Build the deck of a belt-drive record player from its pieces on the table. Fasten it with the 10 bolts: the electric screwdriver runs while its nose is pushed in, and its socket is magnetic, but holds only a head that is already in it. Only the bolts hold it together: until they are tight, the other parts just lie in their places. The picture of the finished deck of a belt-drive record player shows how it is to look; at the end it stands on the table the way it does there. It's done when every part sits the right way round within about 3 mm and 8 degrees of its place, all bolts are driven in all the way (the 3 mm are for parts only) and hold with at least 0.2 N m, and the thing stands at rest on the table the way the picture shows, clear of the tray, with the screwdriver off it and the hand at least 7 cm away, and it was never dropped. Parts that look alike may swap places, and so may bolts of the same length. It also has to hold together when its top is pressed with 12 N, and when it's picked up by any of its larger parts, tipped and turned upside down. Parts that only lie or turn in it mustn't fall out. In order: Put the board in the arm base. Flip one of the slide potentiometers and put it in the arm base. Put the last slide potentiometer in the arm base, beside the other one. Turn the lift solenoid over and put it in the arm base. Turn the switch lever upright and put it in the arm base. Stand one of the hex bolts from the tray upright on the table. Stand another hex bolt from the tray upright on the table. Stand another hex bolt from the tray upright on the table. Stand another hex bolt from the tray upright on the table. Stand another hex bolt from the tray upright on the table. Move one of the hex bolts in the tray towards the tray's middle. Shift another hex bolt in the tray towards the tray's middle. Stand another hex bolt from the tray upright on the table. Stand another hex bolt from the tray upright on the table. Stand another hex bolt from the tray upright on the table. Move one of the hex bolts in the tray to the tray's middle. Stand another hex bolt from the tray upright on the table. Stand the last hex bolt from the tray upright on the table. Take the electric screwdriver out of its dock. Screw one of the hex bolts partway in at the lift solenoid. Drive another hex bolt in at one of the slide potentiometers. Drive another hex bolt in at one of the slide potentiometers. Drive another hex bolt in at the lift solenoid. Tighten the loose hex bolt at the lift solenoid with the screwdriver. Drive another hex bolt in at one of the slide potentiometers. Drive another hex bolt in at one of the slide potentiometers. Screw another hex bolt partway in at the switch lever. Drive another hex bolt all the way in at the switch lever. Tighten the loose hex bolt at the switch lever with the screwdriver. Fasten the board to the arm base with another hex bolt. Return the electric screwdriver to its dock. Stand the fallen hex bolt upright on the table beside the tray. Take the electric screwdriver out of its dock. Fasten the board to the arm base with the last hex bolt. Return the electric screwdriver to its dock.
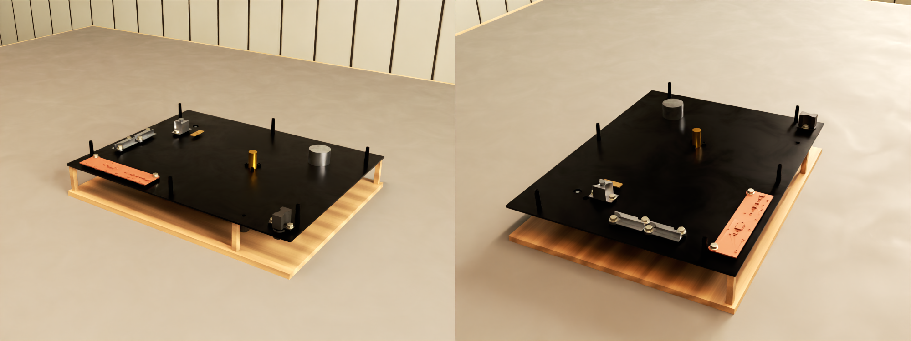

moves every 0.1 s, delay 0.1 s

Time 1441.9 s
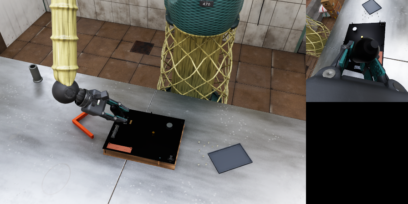C546 R472705433571569515475544414029e443567495

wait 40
R501498501
R501492504497500501500
R501484507493500502500
R502478511489500503500
R503476513488500503500
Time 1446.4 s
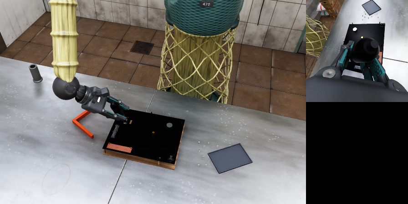C546 R472702435570571512475539412029e442563499

R508477508492502502500
R514479501496505501500e504479515
R527484496497509501500
R540488494497514502500
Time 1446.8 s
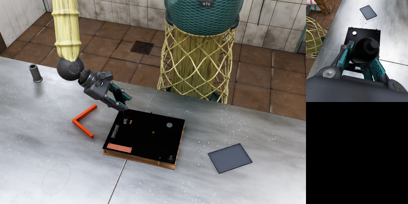C546 R475693438568574500470527408029e439553509

R546491494496517503500
R548493494496518503500e503489509
R548497493496519502500
R548500493496519502500e490505503
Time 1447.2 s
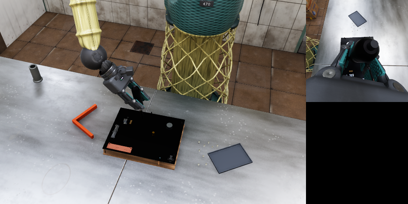C546 R493689435562576481449521416029e442547513

R548503494496518503500
R548505495496518503500
R548508495496519503500
R547510494496519503500e467562482
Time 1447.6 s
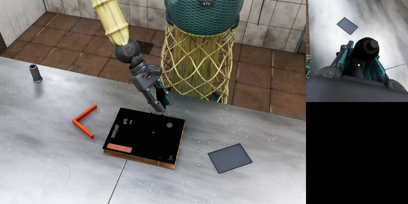C546 R514691432551577461428514432029e435553512

R547512493497518503500
R549514493496518503500e506554461
R549517495497518503500
R545519496497517503500e533540454
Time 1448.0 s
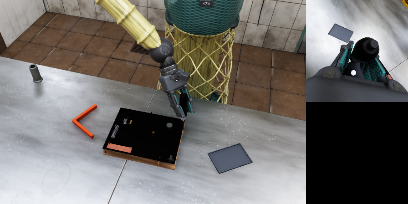C546 R534696429533578447412506454029e430575500

R535518497497514503500
R525517498498510502500
R514514499499506501500
R507513500
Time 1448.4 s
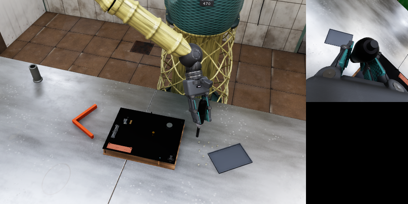C546 R549704427518577439404501473029e444588484

R503508500
hold
R500499500
hold
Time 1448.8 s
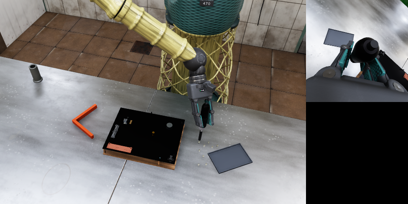C546 R551708427516577438403500475029e447591481

R500499500500501500500
hold
hold
hold
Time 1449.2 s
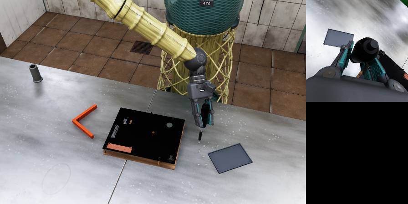C546 R550708427516577438403500476029e447591481

hold
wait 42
R500501502
R500504502
R500505501
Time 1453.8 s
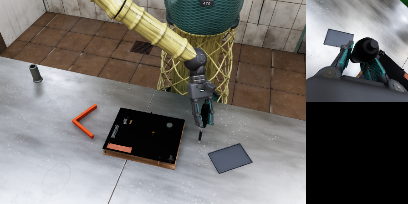C546 R551708427516577438403500476029e447591481

R500505500
R500504501
R500503501
Re498506501
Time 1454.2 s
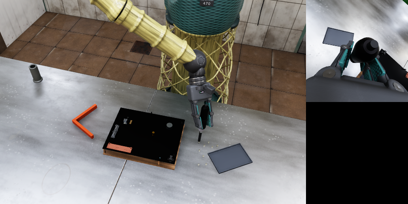C546 R550711427516577438403500476029e447593480

R501501500
hold
hold
hold
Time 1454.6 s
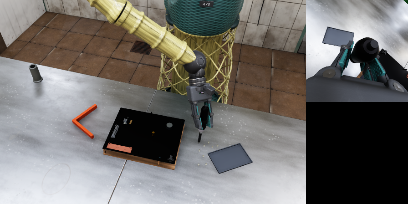C546 R550711427516577438403500476029e446595480

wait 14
R500500501
R500501501
hold
hold
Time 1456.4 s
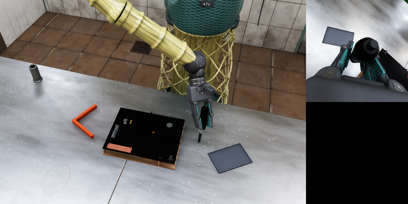C546 R550712427516577438403500476029e446595480

hold
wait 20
R500498500
R501495500
R501492501
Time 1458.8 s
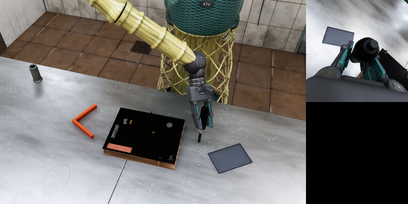C546 R550712427516577438403500476029e446595480

R500490501
R500492501500498500500
R500495500500495500500
R501498500500491500500
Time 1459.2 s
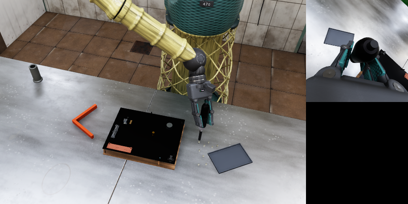C546 R551709428517577438404501474029e446592481

R501498500500489500500
R501497500500488500500
R501497500500487500500
R500497500500489499500
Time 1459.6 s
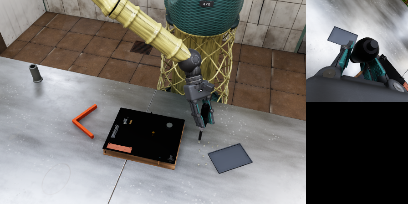C546 R551708427527577442409500458029e444589484

R500498500500492499500e493498505
R500499500500494500500
R500499500500496500500
R501499501500498500500
